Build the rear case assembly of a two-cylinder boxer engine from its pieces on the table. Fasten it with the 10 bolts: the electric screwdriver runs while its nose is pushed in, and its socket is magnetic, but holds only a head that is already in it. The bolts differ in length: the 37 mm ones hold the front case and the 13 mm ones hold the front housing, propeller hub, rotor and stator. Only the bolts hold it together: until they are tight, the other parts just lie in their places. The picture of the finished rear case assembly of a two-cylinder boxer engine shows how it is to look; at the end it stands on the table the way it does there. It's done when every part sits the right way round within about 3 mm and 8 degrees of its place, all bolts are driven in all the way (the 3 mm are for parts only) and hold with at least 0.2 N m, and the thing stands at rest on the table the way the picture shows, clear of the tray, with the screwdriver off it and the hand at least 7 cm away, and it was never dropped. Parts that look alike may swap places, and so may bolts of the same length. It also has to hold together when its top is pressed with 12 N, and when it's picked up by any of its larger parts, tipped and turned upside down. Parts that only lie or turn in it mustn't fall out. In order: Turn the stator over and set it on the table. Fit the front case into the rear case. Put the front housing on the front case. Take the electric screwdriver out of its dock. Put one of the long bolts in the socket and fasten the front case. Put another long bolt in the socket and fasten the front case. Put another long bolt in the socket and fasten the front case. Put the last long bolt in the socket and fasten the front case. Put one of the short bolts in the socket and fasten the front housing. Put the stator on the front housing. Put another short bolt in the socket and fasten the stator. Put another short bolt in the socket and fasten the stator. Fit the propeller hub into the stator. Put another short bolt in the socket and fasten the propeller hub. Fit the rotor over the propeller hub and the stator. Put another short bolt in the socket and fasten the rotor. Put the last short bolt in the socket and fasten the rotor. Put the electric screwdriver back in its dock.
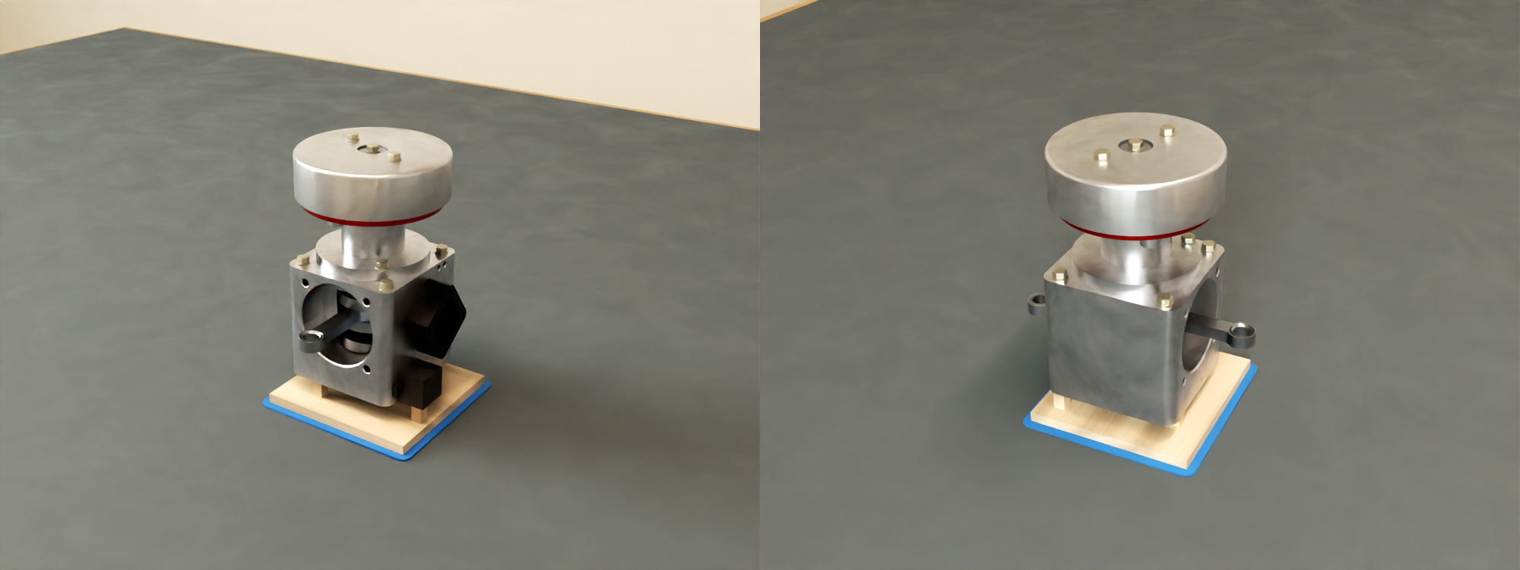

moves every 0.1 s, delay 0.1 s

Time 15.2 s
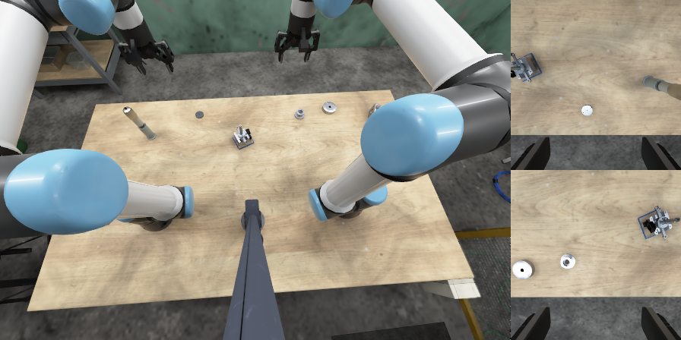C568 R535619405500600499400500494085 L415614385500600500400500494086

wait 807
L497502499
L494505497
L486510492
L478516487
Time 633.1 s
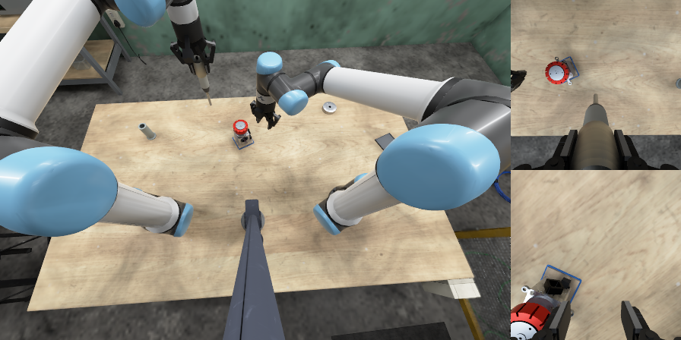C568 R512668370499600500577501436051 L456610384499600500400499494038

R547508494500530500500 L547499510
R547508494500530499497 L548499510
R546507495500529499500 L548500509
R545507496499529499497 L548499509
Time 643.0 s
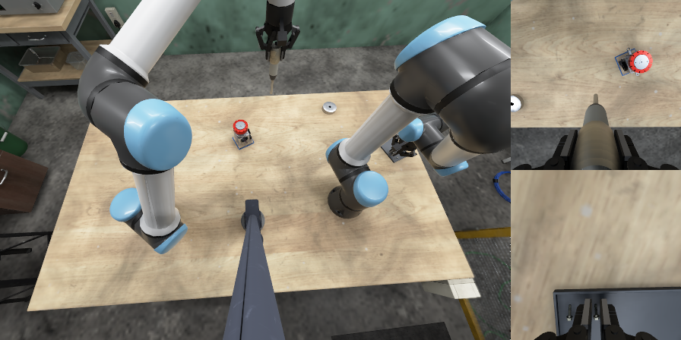C568 R670701352499600501459499591008 L516607396500600501400500494038

hold
hold
R500500500
hold
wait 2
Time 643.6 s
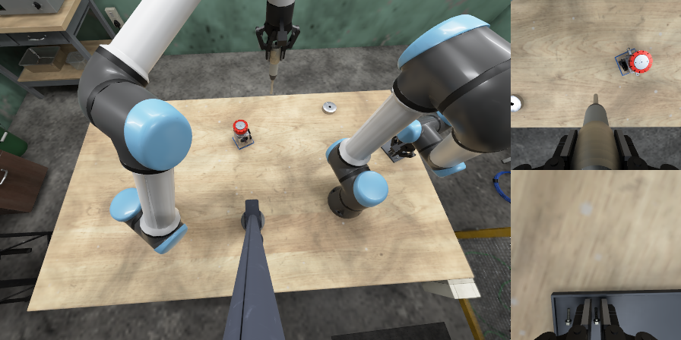C568 R670703352499600501459499591008 L516607396500600501400500494038

R500500500500500500492
hold
hold
hold
hold
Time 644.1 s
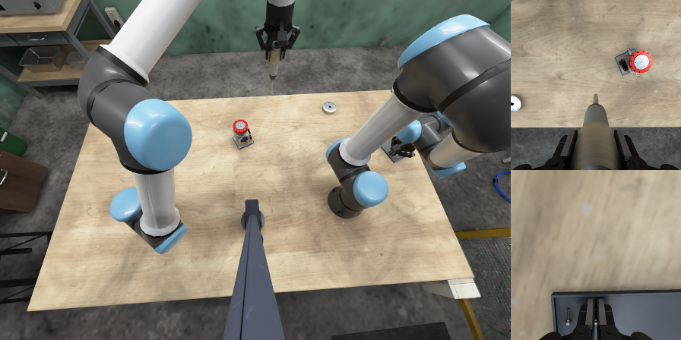C568 R670703352499600501459499591002 L516607396500600501400500494038

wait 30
R499499500
R499496500
R498492503
R494488508501499499500
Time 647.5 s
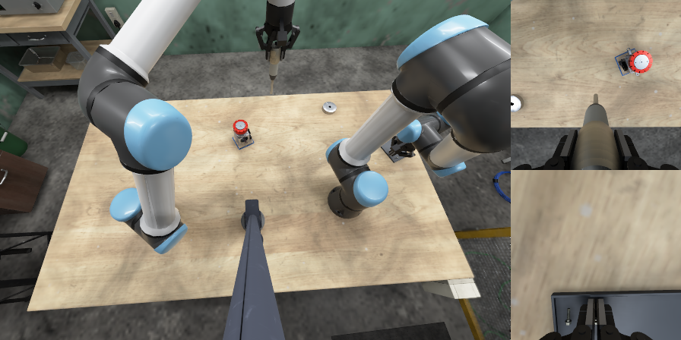C568 R670702352499600501459499591002 L516607396500600501400500494038

R488486515504497497500
R482486525507496495500
R476488533508495495500
R473490537509494494500
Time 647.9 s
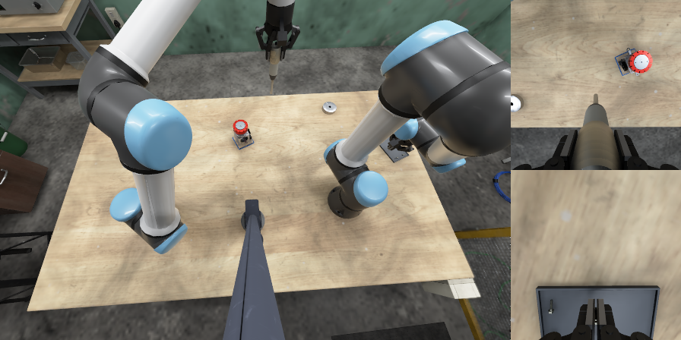C568 R665696359504600506456496590002 L516607396500600501400500494038

R472491538510493494500
R472491538510493494500
R472490537510494494500
R470491535510494494500
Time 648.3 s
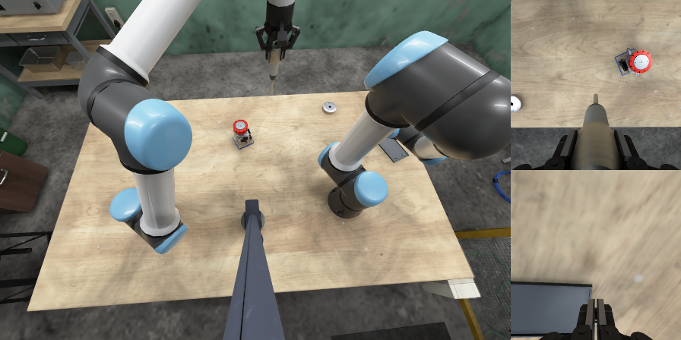C568 R653692375512597519447490584002 L516607396499600501400500494038

R467492532510493494500
R463492528510493493500
R460492523510493493500
R457493520510493494500
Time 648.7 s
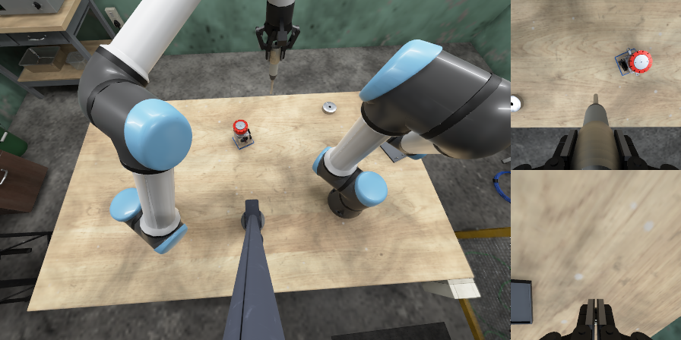C568 R638688389520592534438485577002 L516607396500600501400500494038

R456493519510493494500
R456493518510494494500
R456494518510494494500
R457494518510493494500
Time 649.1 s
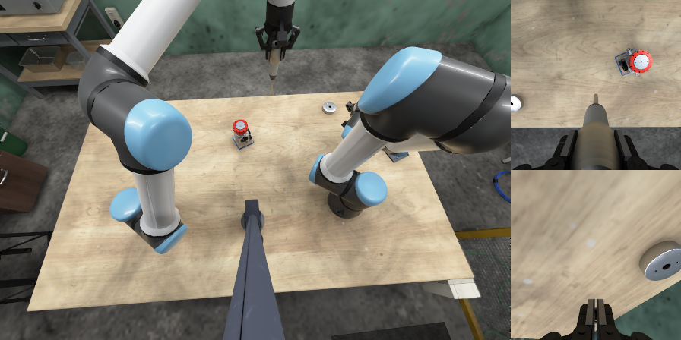C568 R619685397525584548429482568002 L516607396500600501400500494038

R456493518510493494500
R455493518510493494500
R455493516510493493500
R456493512509493494500
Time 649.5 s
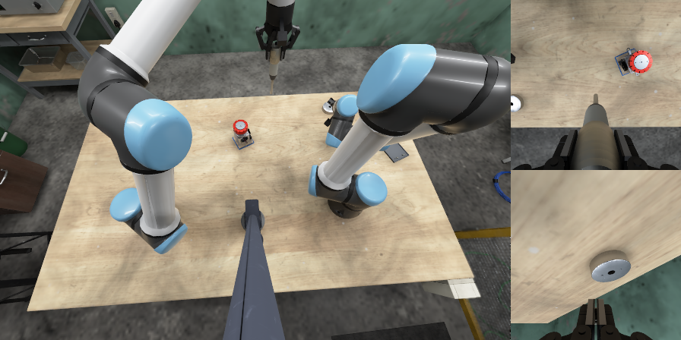C568 R599681405527573562421480558002 L516607396500600501400500494038

R455492508509493494500
R455492504509493493500
R454491500510493493500
R454491499510493494500
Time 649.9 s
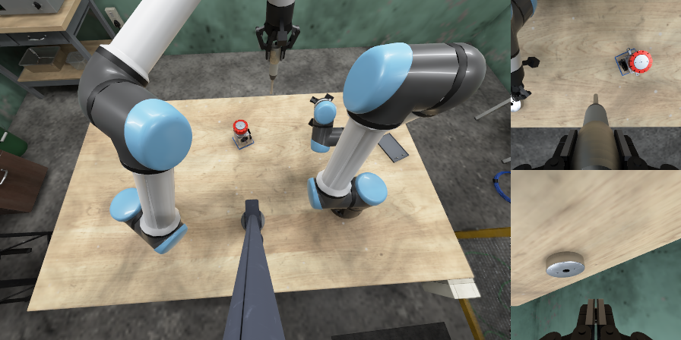C568 R580678409527562574414482547002 L516607396500600501400500494038

R453492498510494494500
R453491498509494493500
R454490498509493493500
R455491496509493493500
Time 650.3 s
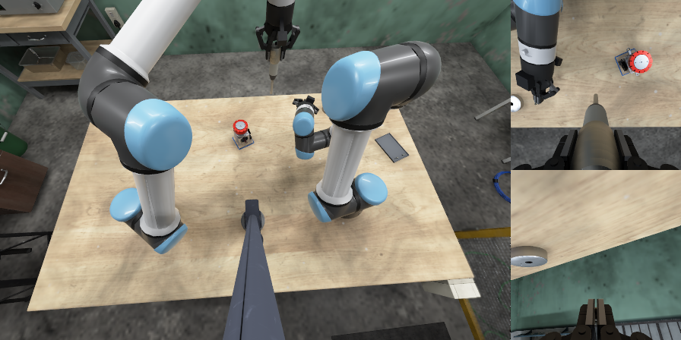C568 R559674408525548584408485536002 L516607396499600501400500494038

R455491493510494494500 L500499500
R456490488510494494500
R458488483509493493500
R459486479510493493500
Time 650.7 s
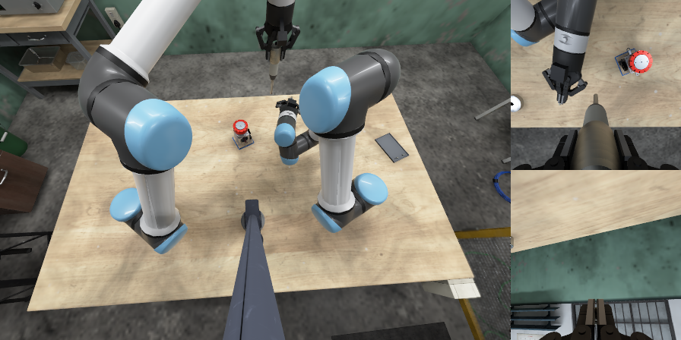C568 R539669404520533592404490525002 L516607396500600501400500494038

R461487478510494493500
R466488480509495494500
R471490484507495495500
R479493489505496496500
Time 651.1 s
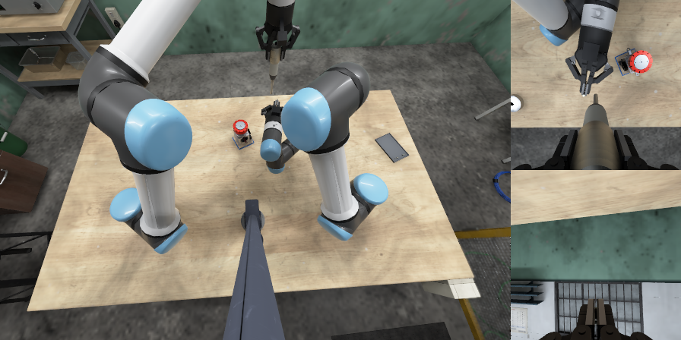C568 R522663395514518597401497515002 L516607396500600501400500494038

R488496493503498498500
R496499497
hold
hold
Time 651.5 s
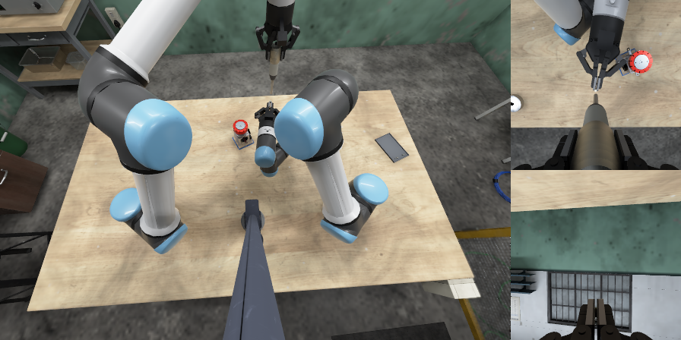C568 R516661391511513599401500511002 L516607396500600501400500494038

hold
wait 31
L500500500
L500504499
L501509499
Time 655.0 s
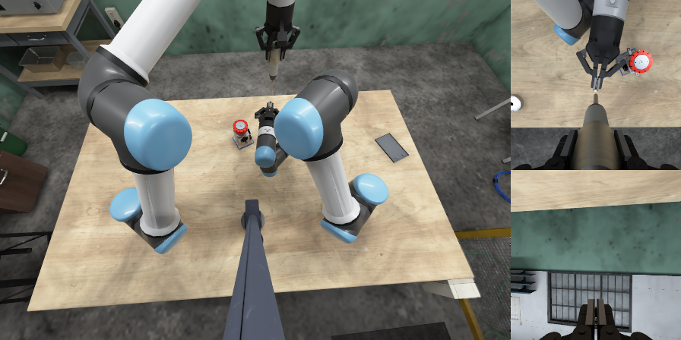C568 R516661392511513599401500511002 L516607396500600501400500494038

L501513499
R499500500 L500515498
L500512499
L500508500
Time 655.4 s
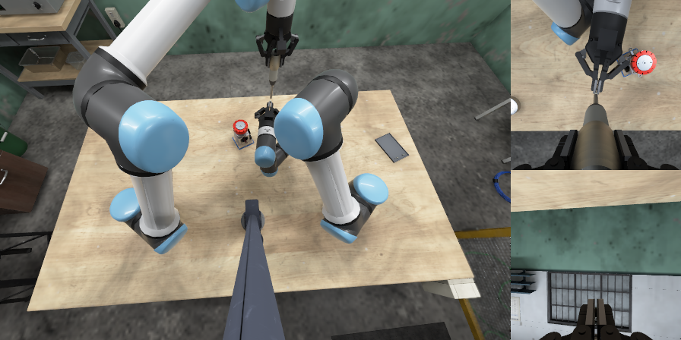C568 R516661392511513599401500511002 L517613395500600500400500494038

R500499500 L499505500
L499503500
L500502500
hold
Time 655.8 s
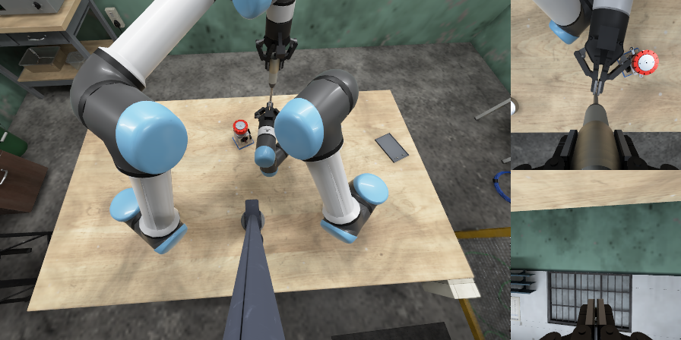C568 R516661392511513599401500511002 L516616395500600501400500494038

hold
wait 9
L500501499
L500502499
L500503499
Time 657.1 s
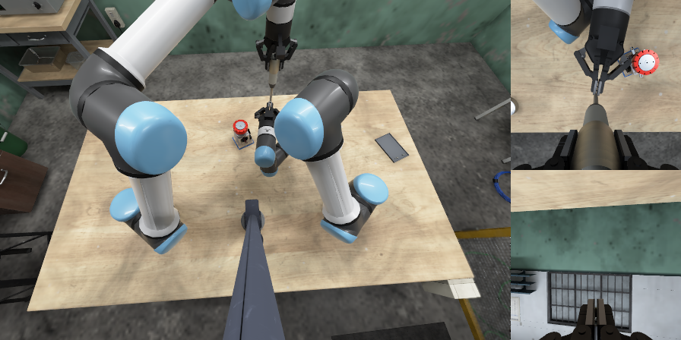C568 R516661392511513598401500511002 L516616395500600501400500494038

L500504499
L500504499
L500504499
L500505500
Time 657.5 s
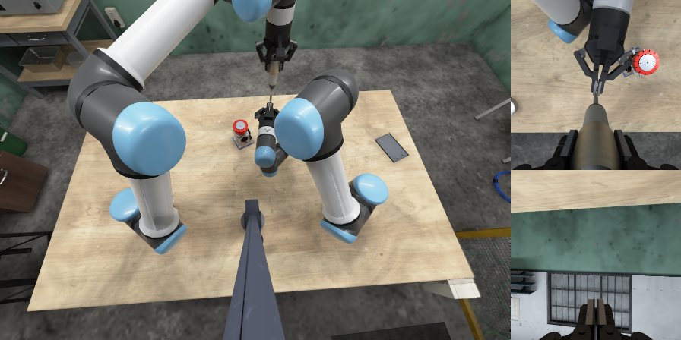C568 R516661392511514598401500511002 L516617395500600501400500494038

hold
hold
hold
L500501499
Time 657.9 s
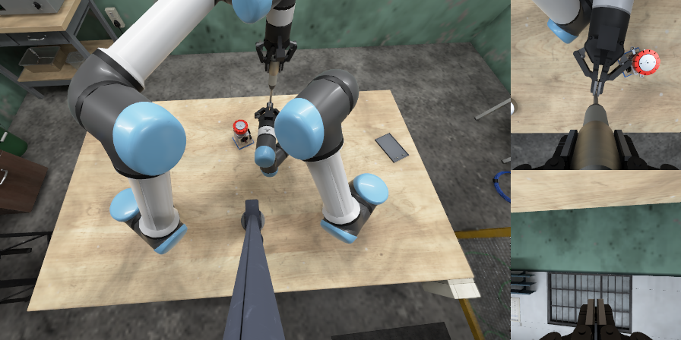C568 R516661392511514598401500511002 L516618395500600501400500494038

L500498499
L500498499
hold
hold
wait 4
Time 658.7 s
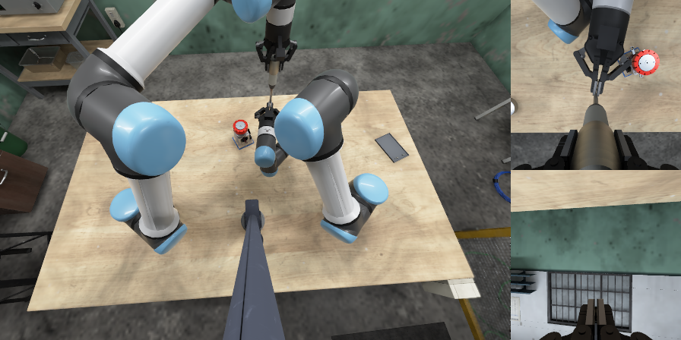C568 R516661391511513599401500511002 L516617394499600501400500494038

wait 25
R500500500500500500514
R500500500500500500508
hold
L500498501
hold
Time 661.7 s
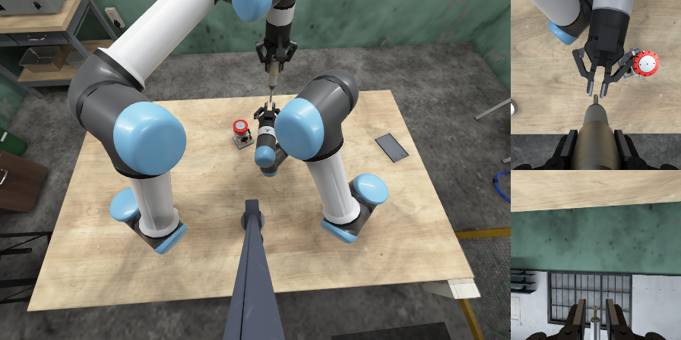C568 R516661391511513598401500511020 L516617394500600500400500494038

hold
hold
hold
R500500499
R500500497
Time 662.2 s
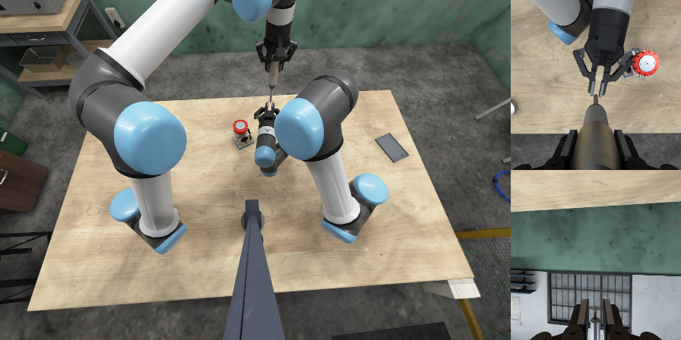C568 R516661391511513599401500511014 L516617395500600501400500494038

R499499493
R498498487
R500498485499500500506
R506501487497501500500
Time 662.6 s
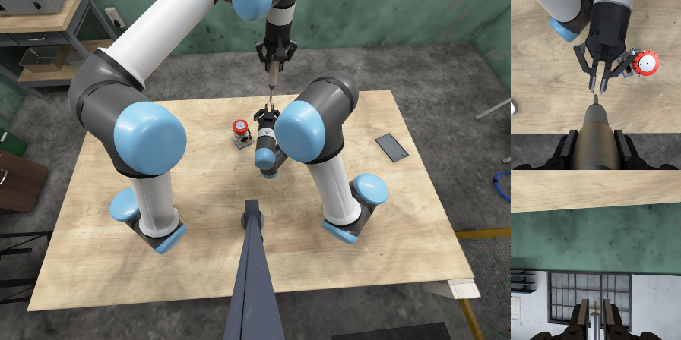C568 R515661388511513599401500511014 L516617395500600501400500494038

R514504495493502502509 L498499499
R524507505488502504500 L494500496
R531511513485503505516 L488500492
R536514517483504505500 L480501487
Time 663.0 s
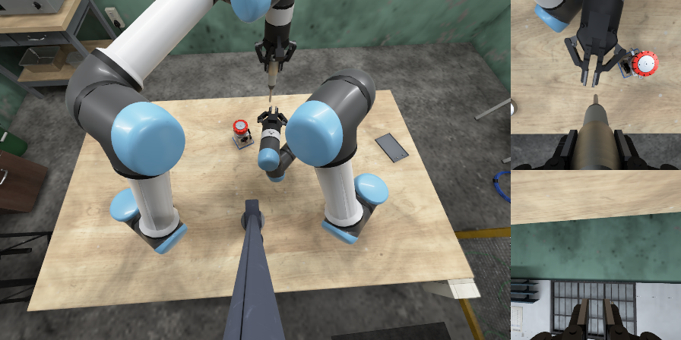C568 R521662386513523596401498513014 L515617394500600501400500494038

R539514519482504505506 L472501482
R539514518481504506500 L466502479
R539514517481504506507 L462502477
R539513517481504506500 L463502478
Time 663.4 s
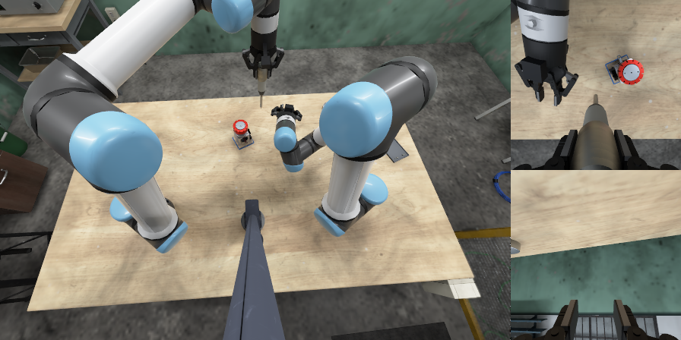C568 R538669394516548586402495521036 L504619387500600501400500495038

R539513518482504506507 L465503479
R539513518482504506500 L468506480
R539512518481504506507 L473508483
R538511517482504505500 L482510489
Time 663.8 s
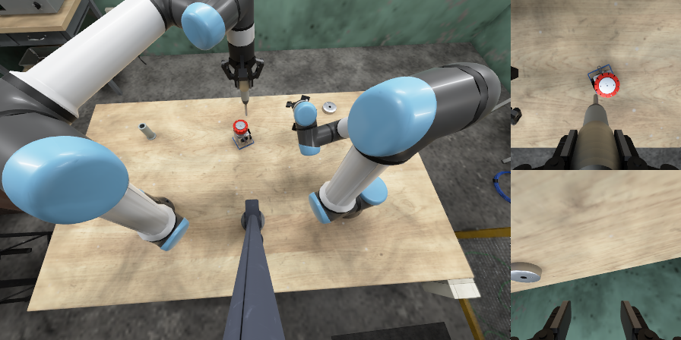C568 R556675402515570569405492529050 L488621377500600501400500495038

R539511518482504505507 L490511494
R539512518482504506500 L496509498
R538513518483504506506 L499505499
R537513518483504505500 L500501500
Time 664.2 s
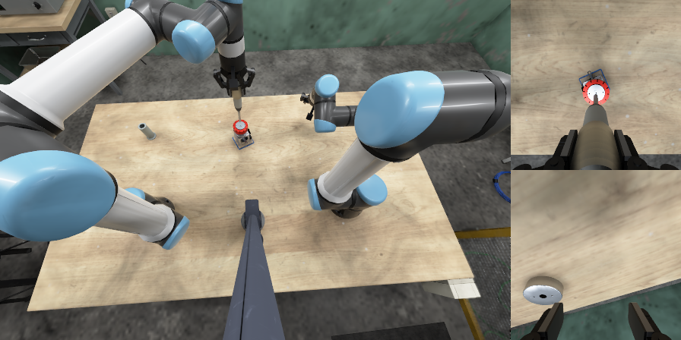C568 R573681410512588547407493537064 L483626374500600501400500494038

R537512518482504505507
R538512519482504505500
R537512518483504505505
R534510516485504505500
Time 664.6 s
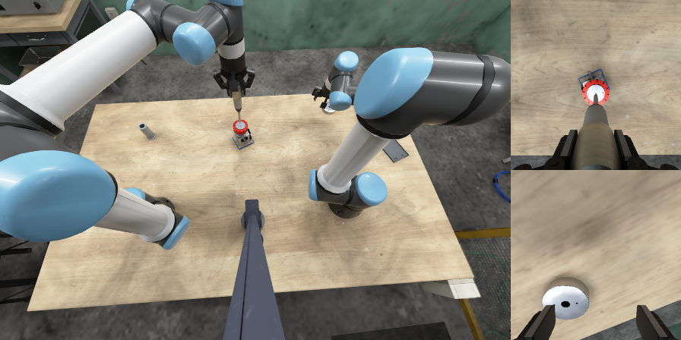C568 R589686418506598521410496544078 L483626374500600501400500494038

R528508514487503504500
R520506510491502502500
R511503505495501501500
R504501502
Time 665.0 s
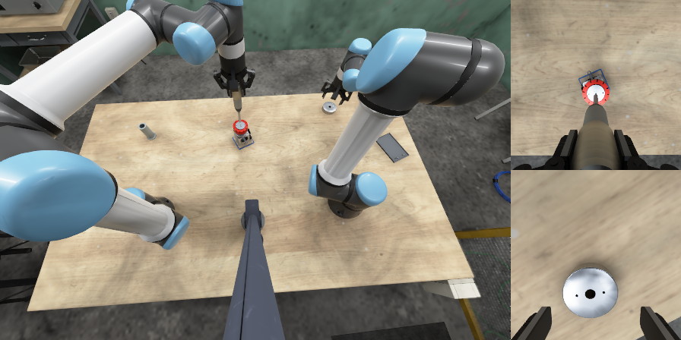C568 R602690424500600502412499548083 L483627374500600501400500494038

hold
hold
hold
hold
hold
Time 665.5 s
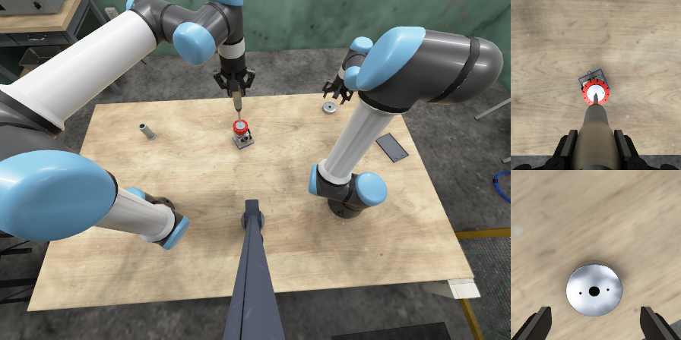C568 R603691425500600500413500548083 L483626374500600501400500494038

hold
hold
hold
hold
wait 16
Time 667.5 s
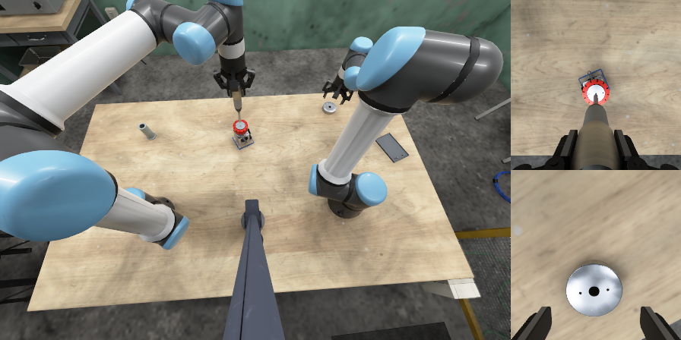C568 R603691425500600500413500548083 L483626374500600501400500494038

hold
hold
hold
hold
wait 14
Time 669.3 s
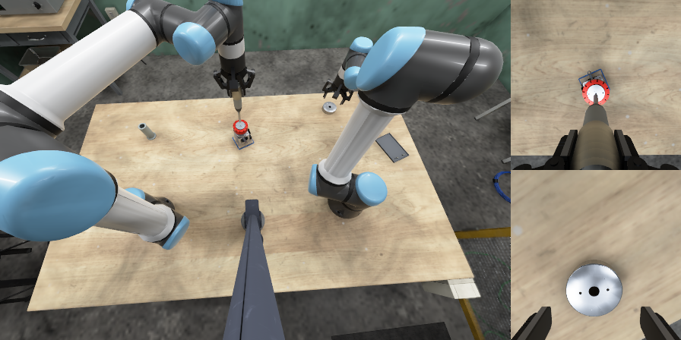C568 R603691425500600500413500548083 L483626374500600501400500494038

hold
hold
hold
hold
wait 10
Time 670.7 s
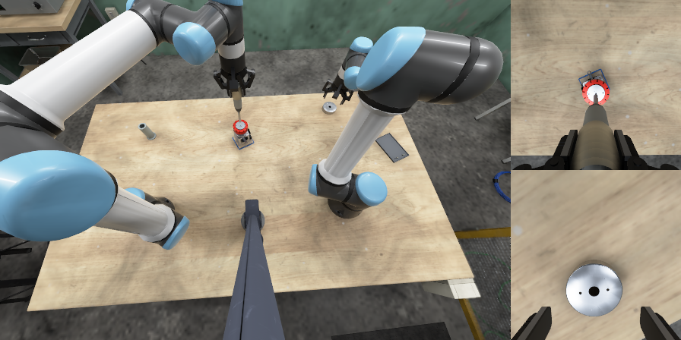C568 R603691425500600500413500548083 L483626374500600501400500494038

hold
hold
hold
hold
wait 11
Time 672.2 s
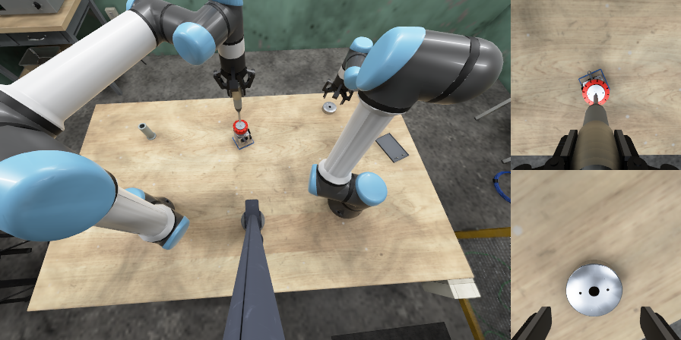C568 R603691425500600500413500548083 L483626374500600501400500494038

hold
hold
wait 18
L500501500
L500503500
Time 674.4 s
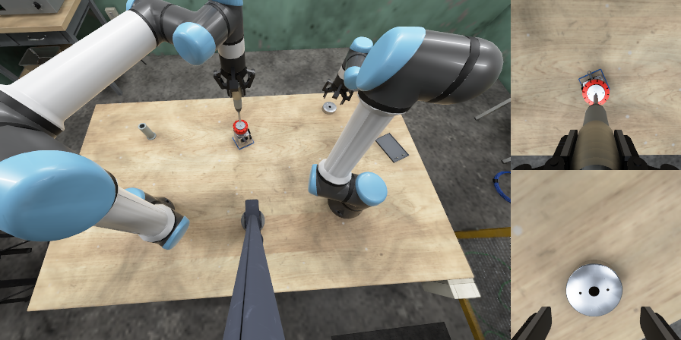C568 R603691425500600500413500548083 L483626374500600501400500494038

L500504500
L500504501
L500503501
L499502500
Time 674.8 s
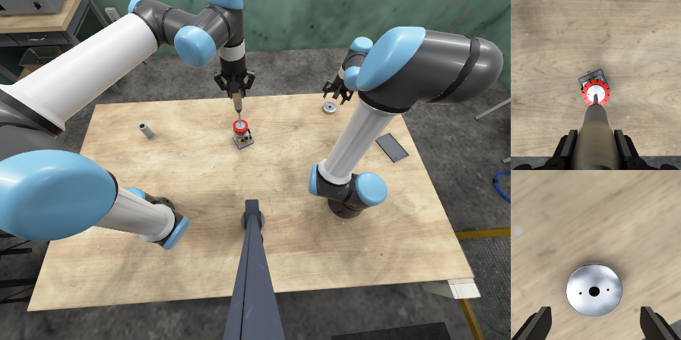C568 R603691425500600500413500548083 L483628374500600501400500494038

L500502500
L500502500
L500502500
L500502500
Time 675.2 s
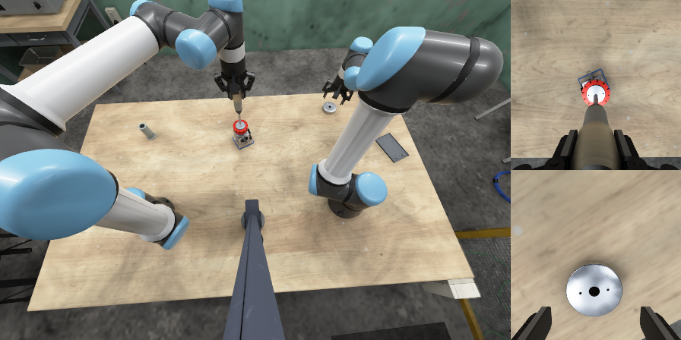C568 R603691425500600500413500548083 L482630374500600501400500494038

L500502500
L500503500
L500503500
L500503500
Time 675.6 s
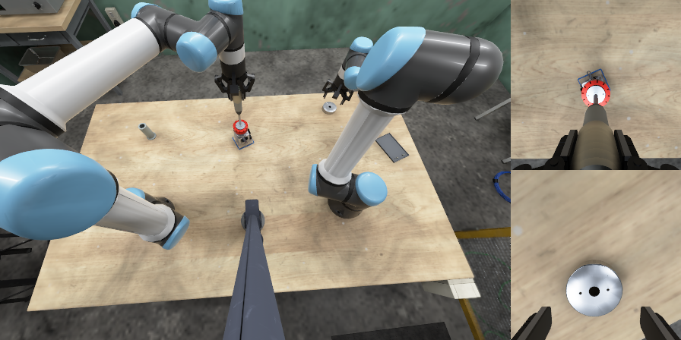C568 R603691425500600500413500548083 L482631374500600501400500494038

L500499500
hold
hold
hold
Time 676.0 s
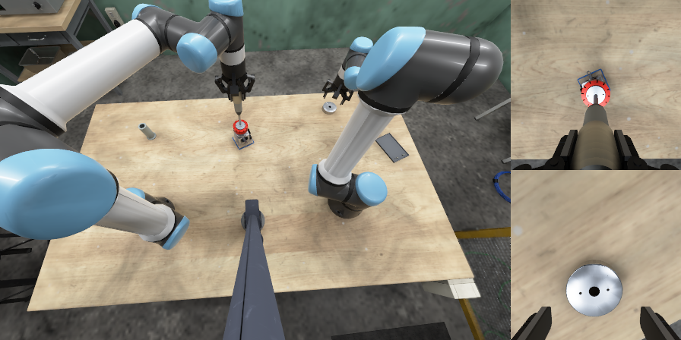C568 R603691425500600500413500548083 L482632374500600500400500494038

hold
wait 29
R500501500
R500505500 L500501500
R500511499 L500502500
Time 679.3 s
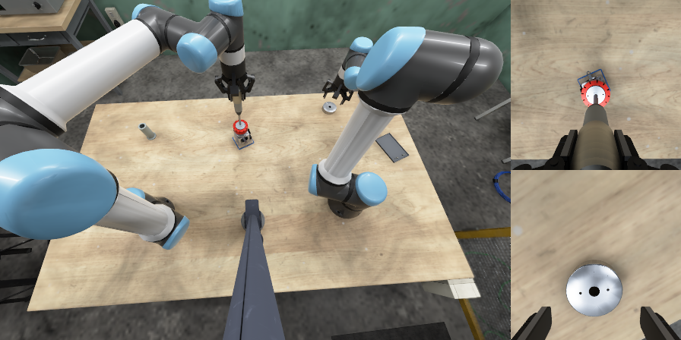C568 R603691425500600500413500548083 L482632374500600500400500494038

R501519499 L500504500
R501525499 L500505500
R501525499 L500506500
R501520500500500500500 L500506500
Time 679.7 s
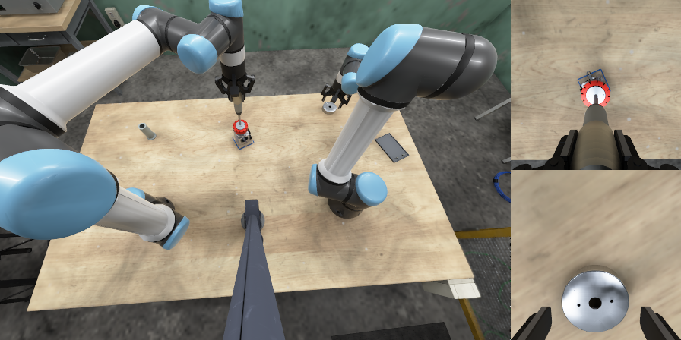C568 R603698424499600500413500548083 L482632374500600501400500494038

R500513500
R500507500
hold
hold
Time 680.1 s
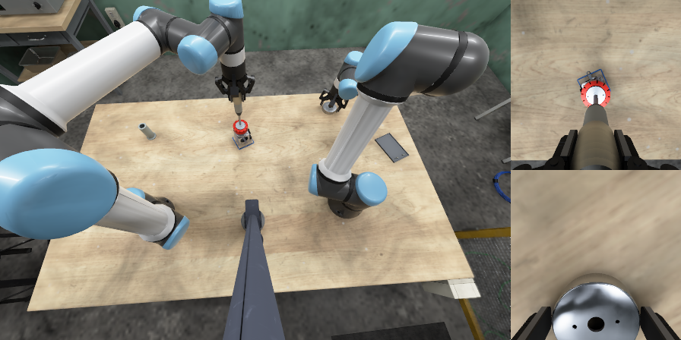C568 R603705424499600499413500548083 L482633374500600500400500494038

R500500500500500500481
hold
hold
L500504500
